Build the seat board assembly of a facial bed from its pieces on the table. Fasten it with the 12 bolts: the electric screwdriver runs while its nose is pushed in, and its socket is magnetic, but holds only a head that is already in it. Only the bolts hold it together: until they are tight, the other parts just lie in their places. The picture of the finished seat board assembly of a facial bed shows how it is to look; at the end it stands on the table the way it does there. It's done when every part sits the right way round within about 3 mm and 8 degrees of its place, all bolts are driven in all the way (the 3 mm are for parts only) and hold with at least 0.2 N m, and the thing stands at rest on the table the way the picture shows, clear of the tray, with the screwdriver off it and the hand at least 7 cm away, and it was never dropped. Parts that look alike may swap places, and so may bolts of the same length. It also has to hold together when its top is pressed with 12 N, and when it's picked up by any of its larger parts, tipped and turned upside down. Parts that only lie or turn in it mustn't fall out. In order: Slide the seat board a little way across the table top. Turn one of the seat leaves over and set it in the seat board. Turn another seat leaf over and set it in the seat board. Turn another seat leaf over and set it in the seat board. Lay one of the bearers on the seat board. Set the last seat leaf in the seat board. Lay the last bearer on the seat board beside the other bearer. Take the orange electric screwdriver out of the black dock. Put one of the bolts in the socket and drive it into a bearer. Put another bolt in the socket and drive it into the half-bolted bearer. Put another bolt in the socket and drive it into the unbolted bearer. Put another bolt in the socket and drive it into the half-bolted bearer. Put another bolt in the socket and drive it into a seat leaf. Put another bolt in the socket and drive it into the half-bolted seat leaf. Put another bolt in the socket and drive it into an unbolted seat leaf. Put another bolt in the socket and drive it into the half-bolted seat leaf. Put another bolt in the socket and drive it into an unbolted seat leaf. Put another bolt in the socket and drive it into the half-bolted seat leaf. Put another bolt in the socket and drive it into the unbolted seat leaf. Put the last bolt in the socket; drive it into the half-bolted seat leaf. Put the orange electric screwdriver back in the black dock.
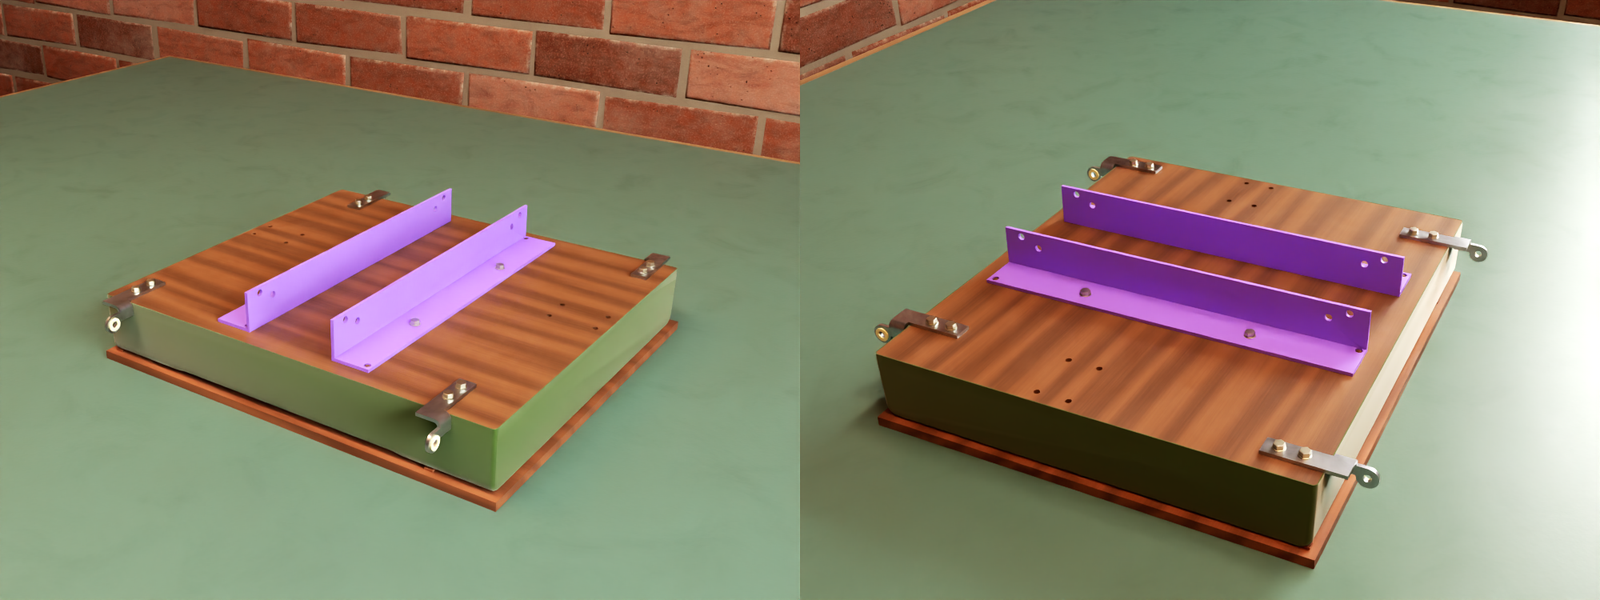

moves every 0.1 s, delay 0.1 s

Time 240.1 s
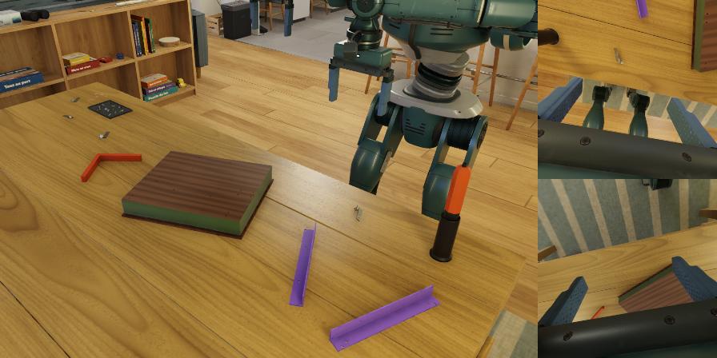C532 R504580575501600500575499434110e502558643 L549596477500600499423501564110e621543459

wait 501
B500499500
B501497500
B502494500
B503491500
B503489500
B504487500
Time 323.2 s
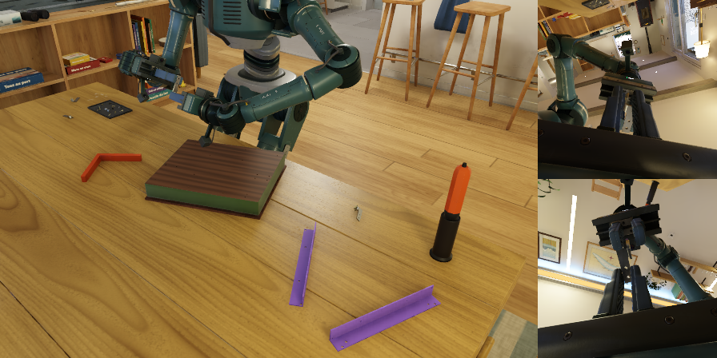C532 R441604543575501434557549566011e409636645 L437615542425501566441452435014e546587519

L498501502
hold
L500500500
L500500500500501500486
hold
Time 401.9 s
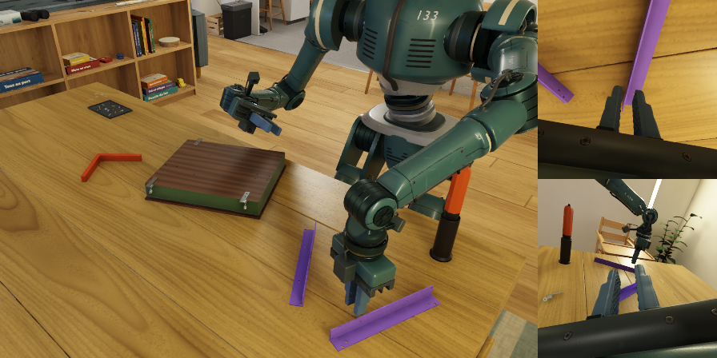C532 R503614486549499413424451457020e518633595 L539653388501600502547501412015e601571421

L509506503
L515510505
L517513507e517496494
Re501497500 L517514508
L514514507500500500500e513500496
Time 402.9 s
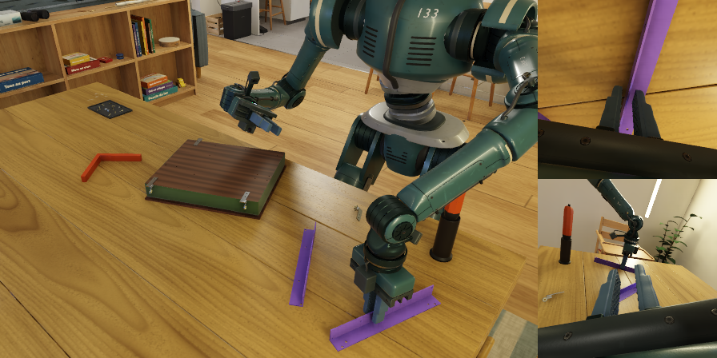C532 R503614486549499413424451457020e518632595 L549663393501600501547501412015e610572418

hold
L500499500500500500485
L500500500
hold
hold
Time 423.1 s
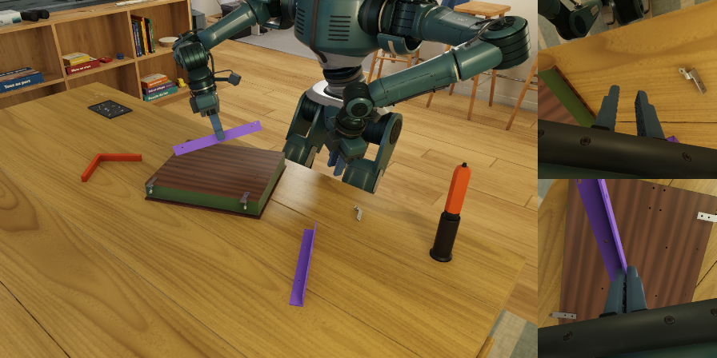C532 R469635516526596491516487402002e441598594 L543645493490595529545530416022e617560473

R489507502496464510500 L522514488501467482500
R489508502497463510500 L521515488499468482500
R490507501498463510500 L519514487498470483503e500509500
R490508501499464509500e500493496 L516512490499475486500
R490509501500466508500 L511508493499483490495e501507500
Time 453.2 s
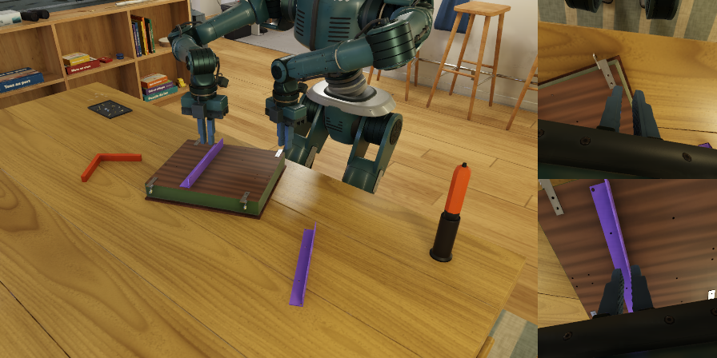C532 R462638517501600501596500471011e439591590 L513645524501600504563502422012e562562475

L508503458499539501500
L508504458499539501500
L508505458499539500500e523497494
L507505458500539500500
L507505457500539501505
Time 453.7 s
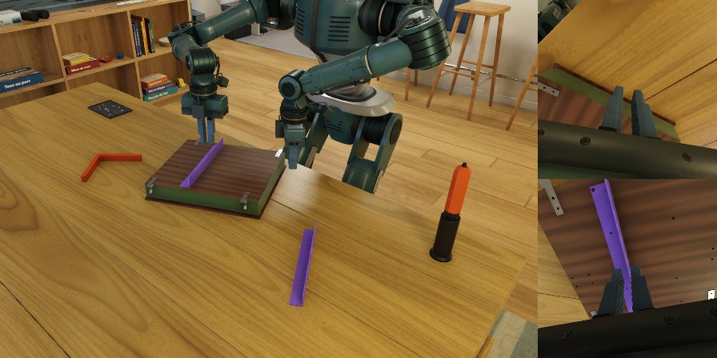C532 R462638517501600501596500471011e439590590 L517647501502600502495502400012e577560470

L509506457500539501500
L509504457499539501500
L508503458499539500500
L507503459499539500500
L507503458500539501500
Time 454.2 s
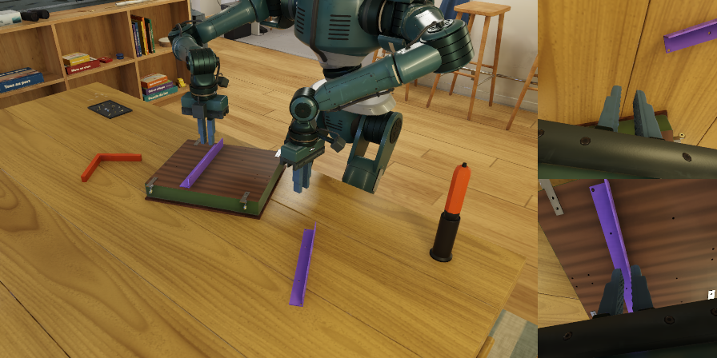C532 R462638517501600501596500471011e439590590 L522650477502600501430502429017e587561469

L507504457500539501503e507502500
L507505458499539500500
L507504460499537500497
L508504462499535500500
L506503470499528500500
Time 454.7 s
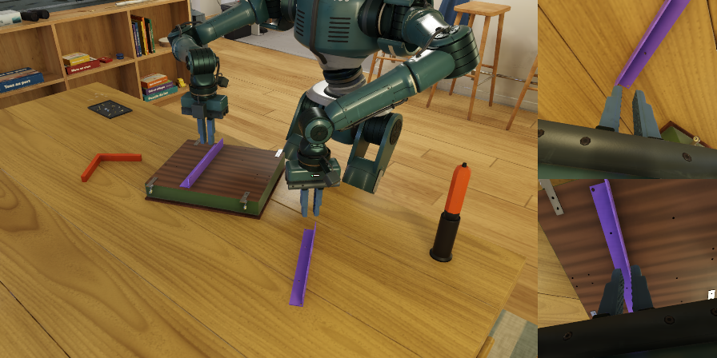C532 R462638517501600501596500471011e439591590 L526652454501600499400501492016e591564469

L504502480499519500500
L502501490500511500500
hold
hold
hold
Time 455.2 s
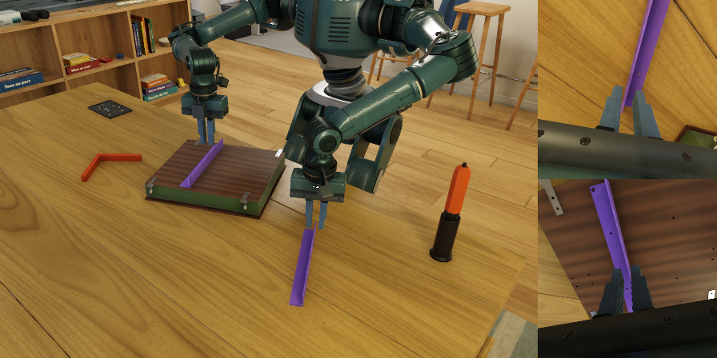C532 R462638517501600501596500471011e439591590 L527653446500600499402500517016e591566469

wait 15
L500500499
L499501497
L498503494
L497506489
L497508484
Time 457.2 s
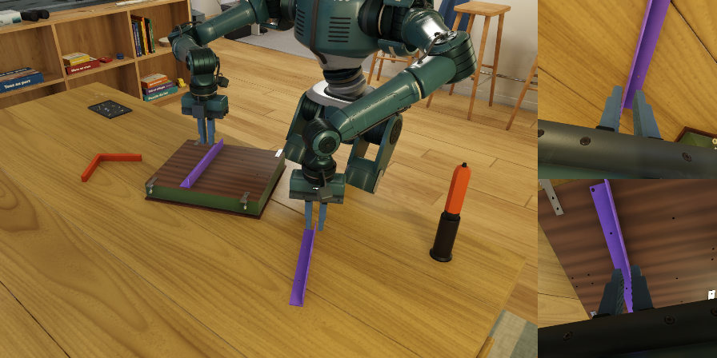C532 R462638517501600501596500471011e439591590 L527654445500600499401501517016e590567469

L496510480
L496511479
L496511482
L497511486
L498512491
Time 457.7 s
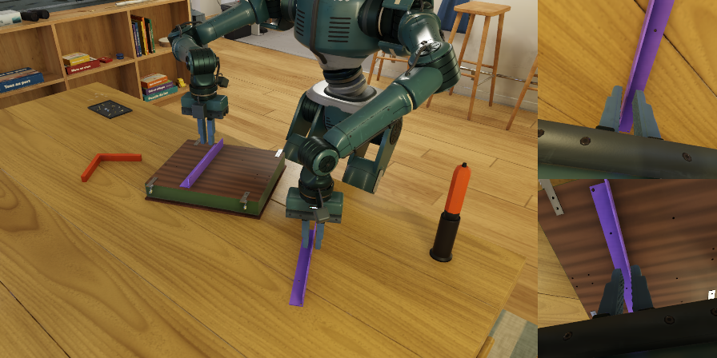C532 R462638517501600501596500471011e439591590 L525659435500600499401500517016e583572469

L499511495
L500508498
L500504500
L500502500
hold
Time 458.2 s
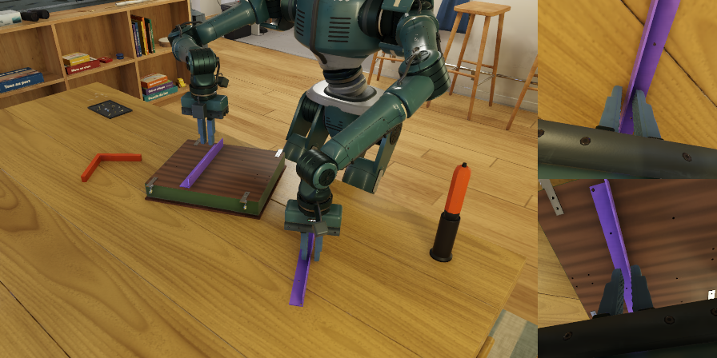C532 R462638517501600501596500471011e439591590 L524664433500600499402500517016e580576470

hold
L500500500500500500484
hold
hold
hold
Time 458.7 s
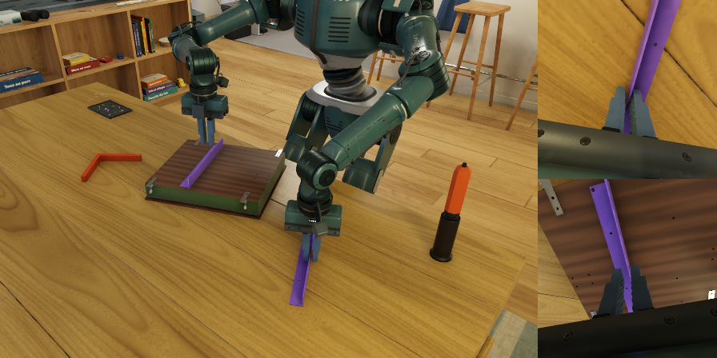C532 R462638517501600501596500471011e439591590 L524664432500600499401500517004e580576470

L500500500
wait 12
R500499502 L500499500
R502498507 L500495500
R504497515 L499489501
R507495526 L497480503499497501500
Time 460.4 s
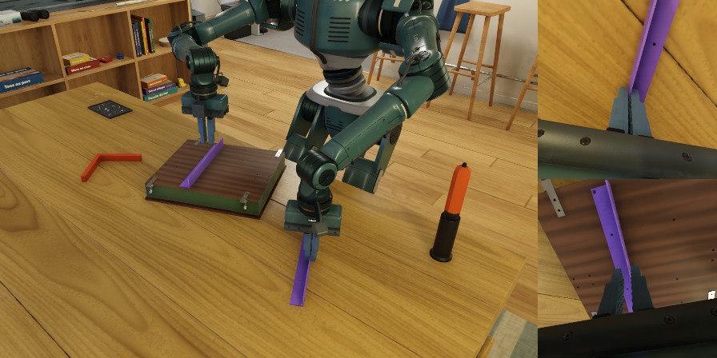C532 R462638519501600501596500471011e439591591 L524664432500600499402501517002e580576470

R509494535 L494475507499491500500
R510493539 L490475515500482500500e501481499
R510493540e492498532 L485478523501473500500
R510494540 L480480529500466500500e495482500
R510494540 L478483534500462500500
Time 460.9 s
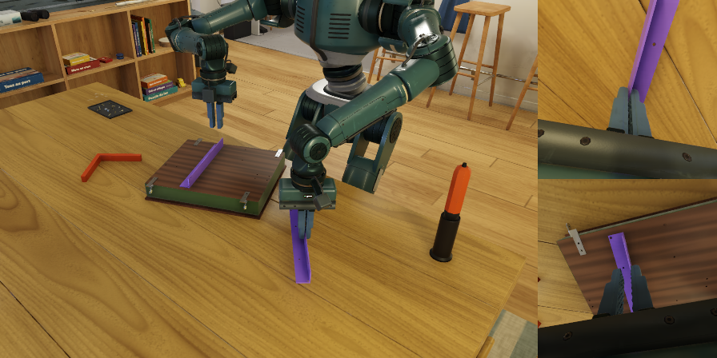C532 R467634537500600500596500472011e434589605 L520652439500600499400500491002e582568469

R509492538 L478482535500461501500
R509493535 L479486535501460500500
R507495526 L478487533501460500500e484487504
R505498517 L478488533500460500500
R502499508 L479489534500461500500
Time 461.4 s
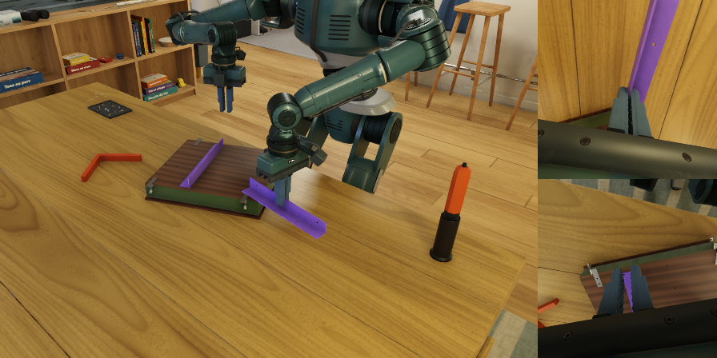C532 R472631556500600500596500472011e432588620 L508644458501600500432501426002e576560471

L479491535500461500500
L478494534500461500500
L477495534500460500500
L477495533500460501500e475491511
L478496533500461501500
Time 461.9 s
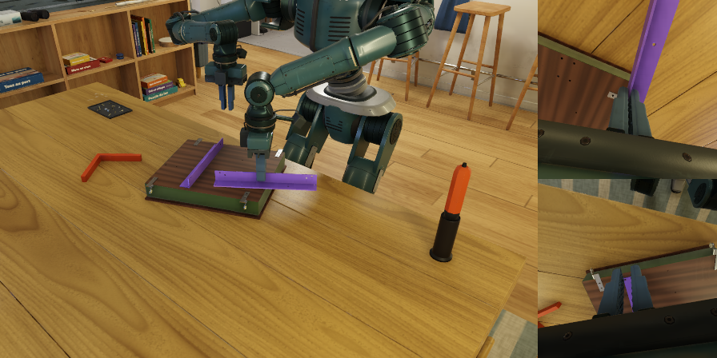C532 R472631558501600501596500471011e432588621 L496640477502600501500501400002e565555474

L478499533501461500500
L478501533500460500500
L478502534500460500500
L479504534500461500500
L480506532500463500500
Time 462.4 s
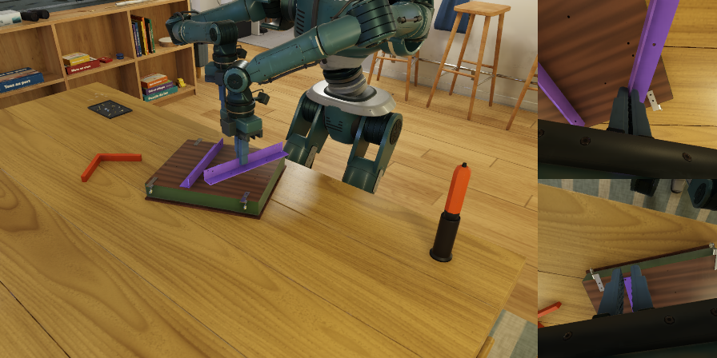C532 R472631558501600501596500472011e432589621 L483639495501600502568501427002e551552482

L482509528500467500500
L486513521500475500500
L491515514500484500500
L497513506500493501500e492505506
L500509501
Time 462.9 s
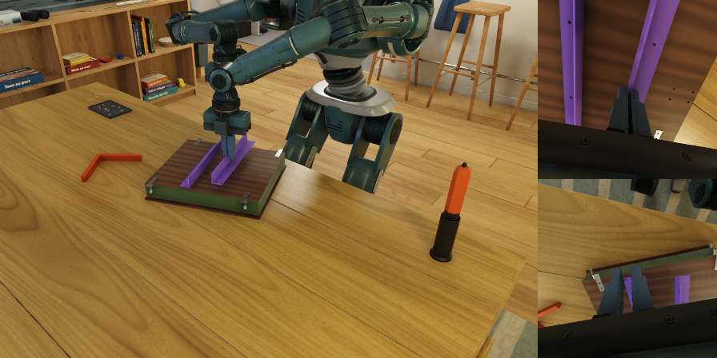C532 R472631558500600501596500471011e432589621 L475646508500600502596500472002e539556491

L500504500500500500500
hold
hold
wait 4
L501499500500499500500
hold
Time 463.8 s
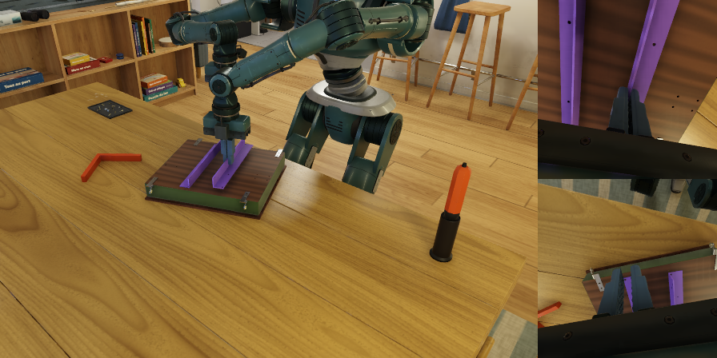C532 R472631558501600501596500472011e432589621 L474648509500600502596501473002e538556491

hold
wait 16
L500500500
L500502500
L500504500
L499505500
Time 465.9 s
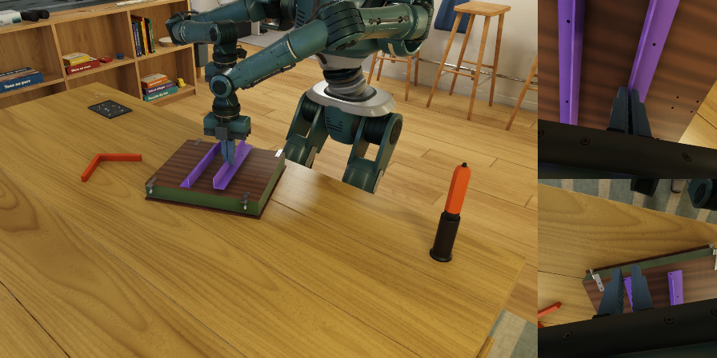C532 R472631558501600501596500472011e432589621 L475649509500600502597501474002e538556491

L499505500500500499500
L500504500
L501503500
L501502500
L500502500
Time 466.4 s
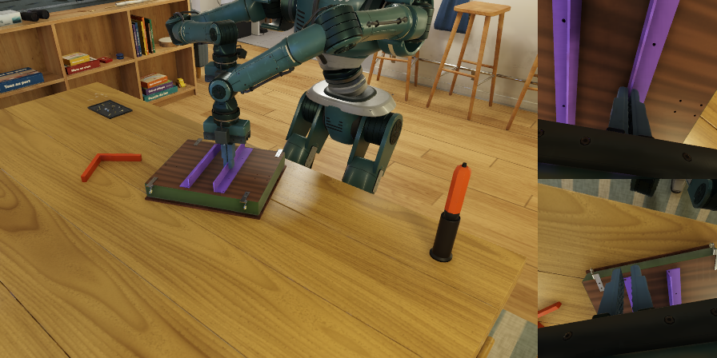C532 R472631558501600501596500471011e432589621 L474651509500600502597500474002e538558492

hold
hold
L500500499
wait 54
L500501499500500500514
L500501499500500500506
L500501500500500500507
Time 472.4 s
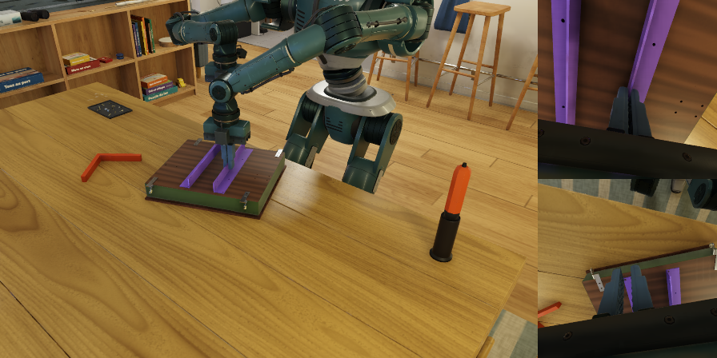C532 R472631558500600501596500472011e432589621 L474652508500600501597500474004e537559492

L500500501
hold
L500497500
L500494500
L500487501
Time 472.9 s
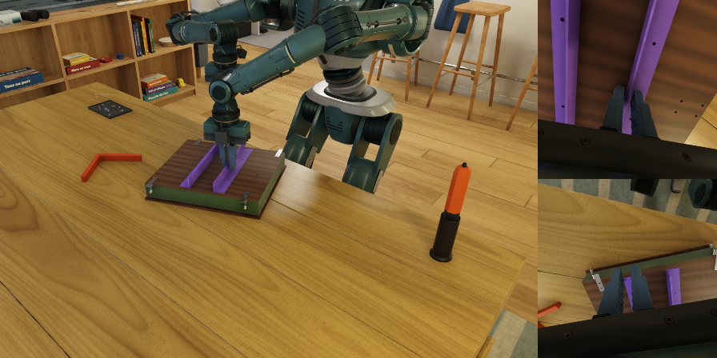C532 R472631558501600501596500471011e432589621 L474652508500600501597500474011e537559492

L500480501500500500505
L504472498500502500500
L510467495501506500500
L518464490501511500500
L526465485500516500500
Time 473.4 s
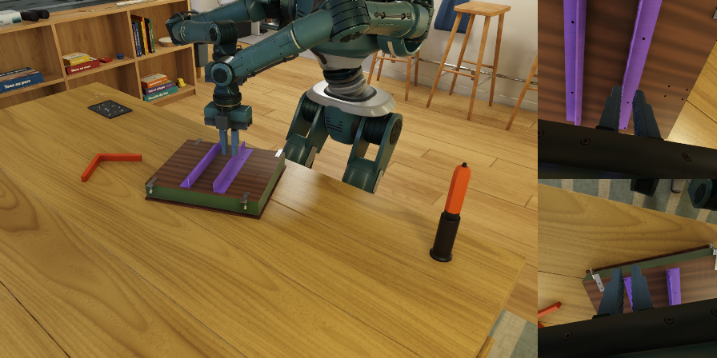C532 R472631558501600501596500472011e432589621 L476639508500600502595500470016e542551490

L532468481500520499500
L535471479500522499504
L537473478500523500500
L538473478500524500504e544484485
L539474479500524499500
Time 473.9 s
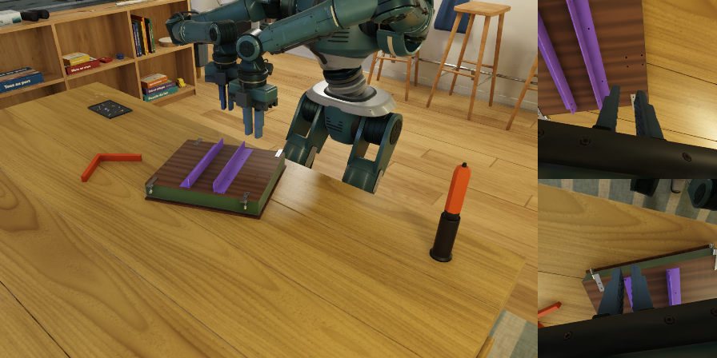C532 R472631558501600501596500471011e432589621 L494622498500600501578501437020e562540480

L539476478500524499500
L539478477501524499500
L541479476501525499505
L541481475500525499500
L541483474500526500503
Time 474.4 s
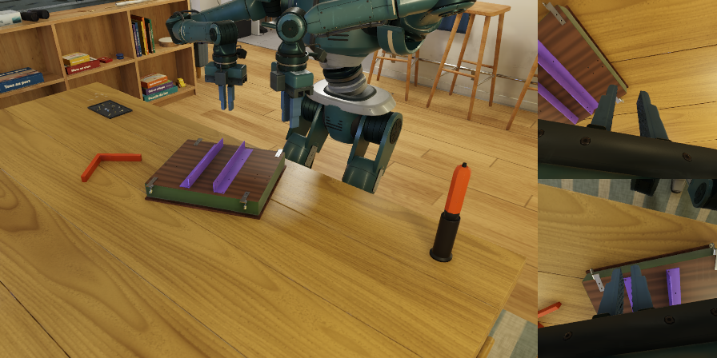C532 R472631558501600501596500471011e432588621 L516609485501600502541501409028e588536474

L542486475500526500500e546506503
L543488476500526499500
L543489476500527499500
L543490475500527499505
L543492475500527499500
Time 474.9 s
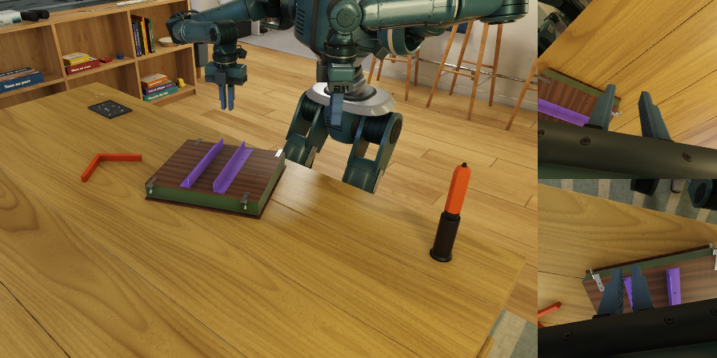C532 R472631558501600501596500471011e432588621 L539601472501600501493501400031e614541476

L543494475500527500503
L544497475500528500500e534516513
L544499475500528499503
L543502475499528499500
L543505474500527500500
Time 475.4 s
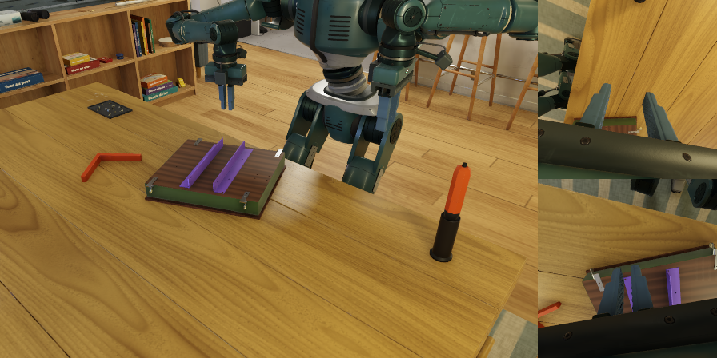C532 R472631558501600501596500472011e432588621 L563598458501600500444501417042e634551482

L543507474500527499500
L542509475500528499504
L540511477499527500500
L539511478499524500500
L531509482500519499500
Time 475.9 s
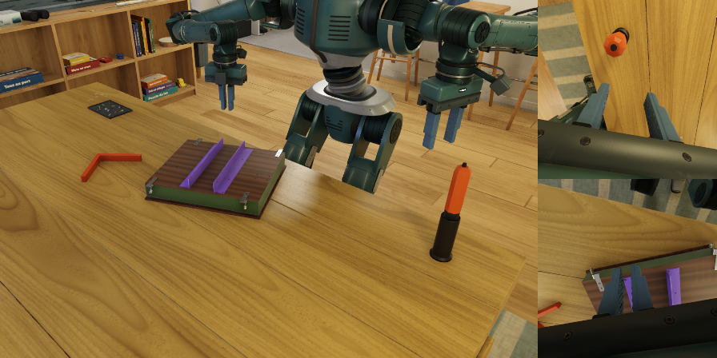C532 R472631558501600501596500471011e432588621 L586602444500600499411500455046e645561489

L520506488500513499500
L510503494499507499500
hold
L500500500500501500500
hold
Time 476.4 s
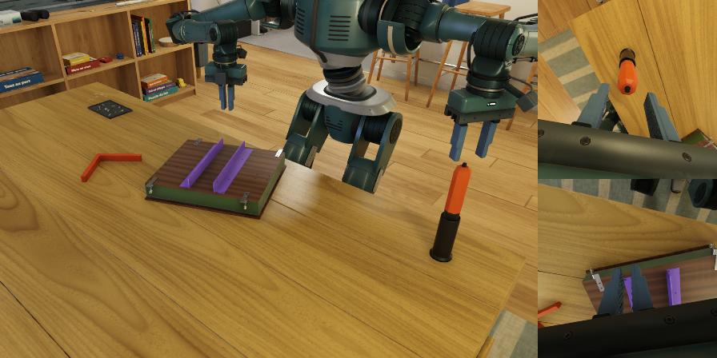C532 R472631558500600501596500471011e432588621 L596605438501600499403501475046e647563491

hold
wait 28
L500500500500500500503
L500503500
L500508500
L500515501500501500495
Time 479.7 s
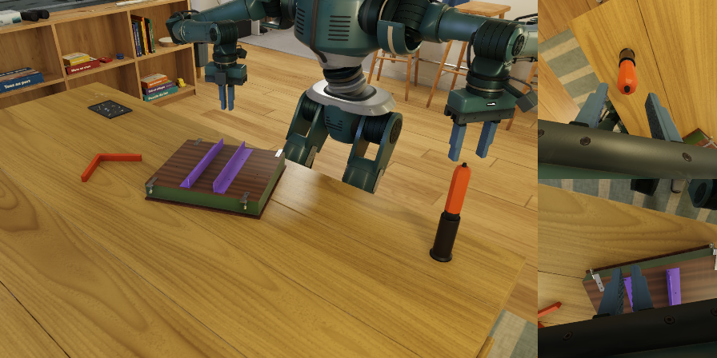C532 R472631558501600501596500471011e432588621 L596606438501600499403500475049e647563491

L501521501
L501523500500501500500
L501524499
L500523499
L499522499
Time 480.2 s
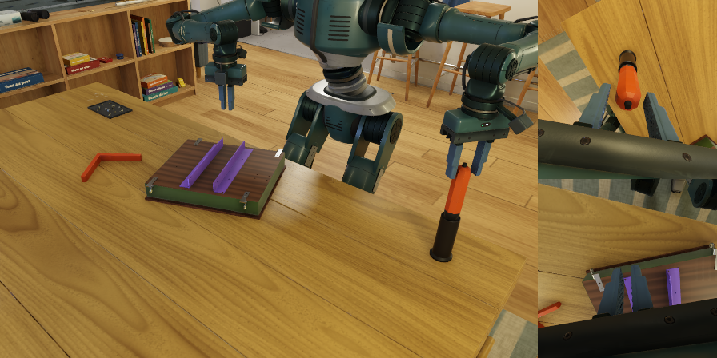C532 R472631558501600501596500472011e432588621 L596617438501600499403501477044e648565492

L499521500
L500519500
L500514501
L500509501
L500505500
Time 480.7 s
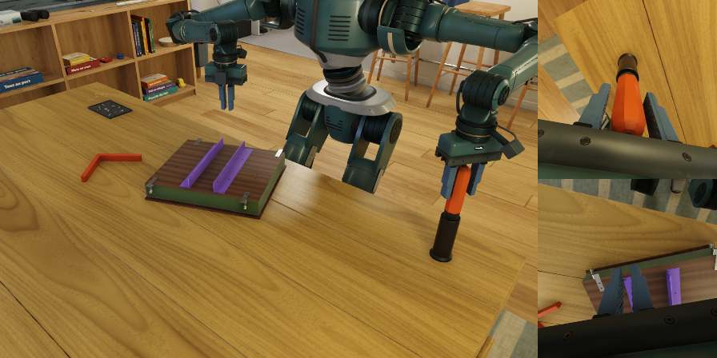C532 R472631558500600501596500472011e432588621 L596627438501600499403501477044e648565492

L501502500
hold
L500500500500500500460
L500500500500500500460
L500500500500500500460
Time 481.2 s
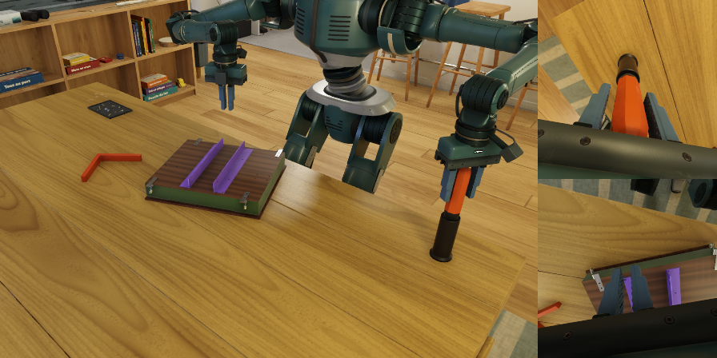C532 R472631558500600501596500471011e432588621 L596629438501600499403501476041e648565492

hold
hold
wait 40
L501499500
L501496500
L501489500
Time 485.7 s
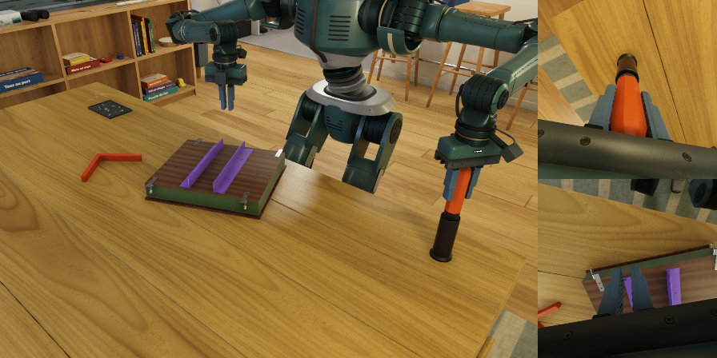C532 R472631558501600501596500471011e432588621 L596629438500600499403500476031e648565492

L500479500
L499468500
L499460500
L500455500
L501452500
